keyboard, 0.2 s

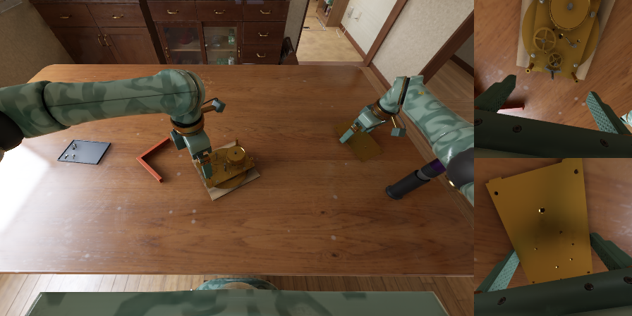R 445 512 464, -6 99 14, -91 0 -41, 110. L -105 416 292, 0 100 0, 49 0 -87, 110. Base. Head 0 55. Camera 535, 0 82 57, 100 0 0

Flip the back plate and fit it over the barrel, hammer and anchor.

R> f2
